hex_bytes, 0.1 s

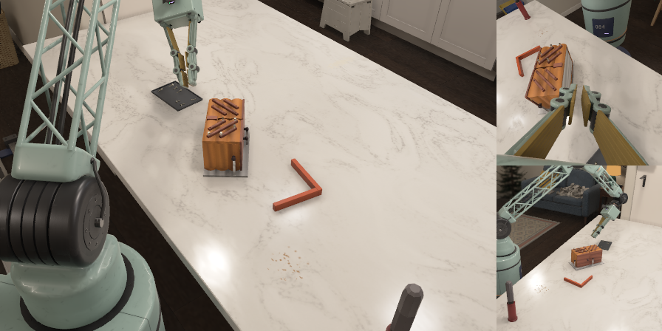R -169 671 1155, 14 70 -70, -95 30 11, 11. Base. Camera 822, 0 65 76, 100 0 0

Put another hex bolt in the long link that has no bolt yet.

77089B7EF72175E8C2EF5800800800
